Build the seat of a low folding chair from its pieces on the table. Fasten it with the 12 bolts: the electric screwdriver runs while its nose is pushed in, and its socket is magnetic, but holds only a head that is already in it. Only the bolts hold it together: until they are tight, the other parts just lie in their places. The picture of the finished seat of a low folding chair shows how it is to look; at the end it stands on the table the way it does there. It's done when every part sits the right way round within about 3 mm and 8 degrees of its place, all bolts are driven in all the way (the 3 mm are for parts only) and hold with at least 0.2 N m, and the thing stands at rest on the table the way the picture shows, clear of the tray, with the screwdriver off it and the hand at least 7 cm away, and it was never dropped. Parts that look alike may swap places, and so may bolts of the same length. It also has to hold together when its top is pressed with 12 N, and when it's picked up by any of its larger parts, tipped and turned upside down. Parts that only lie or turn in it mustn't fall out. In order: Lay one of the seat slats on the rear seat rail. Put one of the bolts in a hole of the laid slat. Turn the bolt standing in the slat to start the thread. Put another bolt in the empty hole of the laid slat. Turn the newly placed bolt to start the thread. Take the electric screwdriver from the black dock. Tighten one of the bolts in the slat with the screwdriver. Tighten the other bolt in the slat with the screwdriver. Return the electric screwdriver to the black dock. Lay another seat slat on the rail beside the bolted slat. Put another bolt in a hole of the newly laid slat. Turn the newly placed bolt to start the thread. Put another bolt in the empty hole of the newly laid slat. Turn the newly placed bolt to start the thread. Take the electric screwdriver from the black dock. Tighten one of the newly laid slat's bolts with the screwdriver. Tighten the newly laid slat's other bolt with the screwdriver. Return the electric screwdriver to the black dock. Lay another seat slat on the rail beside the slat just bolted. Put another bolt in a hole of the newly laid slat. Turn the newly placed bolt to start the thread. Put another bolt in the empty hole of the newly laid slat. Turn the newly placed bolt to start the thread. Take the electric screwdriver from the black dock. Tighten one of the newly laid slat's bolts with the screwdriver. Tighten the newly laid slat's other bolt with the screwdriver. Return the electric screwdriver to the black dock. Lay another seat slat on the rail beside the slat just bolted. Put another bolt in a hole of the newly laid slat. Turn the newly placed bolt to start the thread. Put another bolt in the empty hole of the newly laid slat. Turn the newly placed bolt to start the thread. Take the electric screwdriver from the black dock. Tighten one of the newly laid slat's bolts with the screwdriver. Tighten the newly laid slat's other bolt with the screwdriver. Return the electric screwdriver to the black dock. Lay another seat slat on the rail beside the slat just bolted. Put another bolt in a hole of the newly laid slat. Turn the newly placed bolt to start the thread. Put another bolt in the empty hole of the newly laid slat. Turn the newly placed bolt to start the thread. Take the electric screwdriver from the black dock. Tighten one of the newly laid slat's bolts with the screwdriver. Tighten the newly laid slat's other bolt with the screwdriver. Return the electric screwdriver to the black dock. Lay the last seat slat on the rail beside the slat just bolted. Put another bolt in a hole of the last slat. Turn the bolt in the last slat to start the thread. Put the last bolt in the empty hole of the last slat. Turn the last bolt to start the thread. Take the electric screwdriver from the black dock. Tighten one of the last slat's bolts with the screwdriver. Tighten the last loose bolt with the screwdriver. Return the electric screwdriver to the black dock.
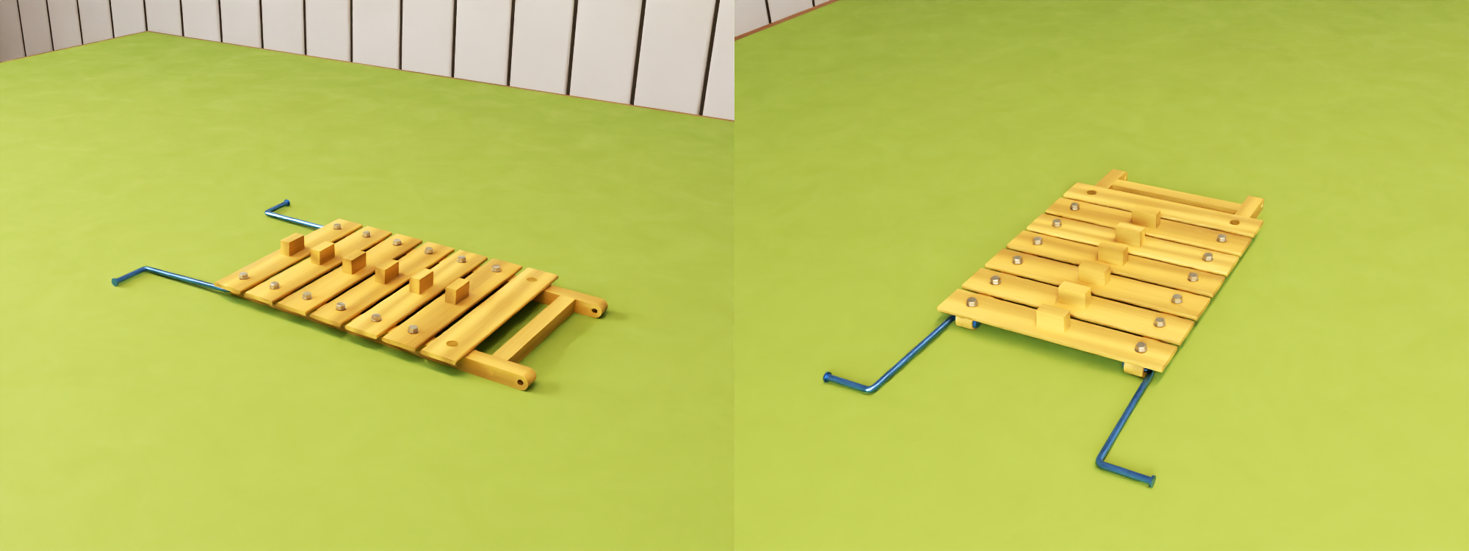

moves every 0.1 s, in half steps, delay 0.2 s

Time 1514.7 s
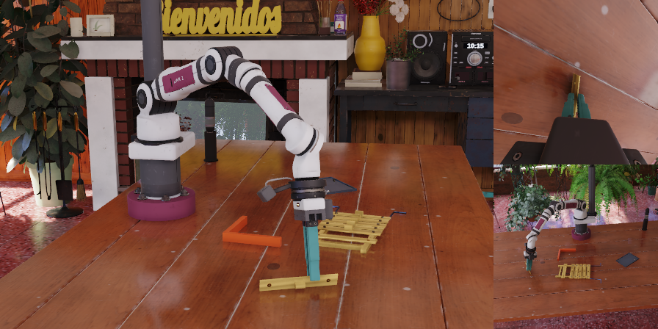C513 R528625544507596474518473405006

hold
hold
hold
hold
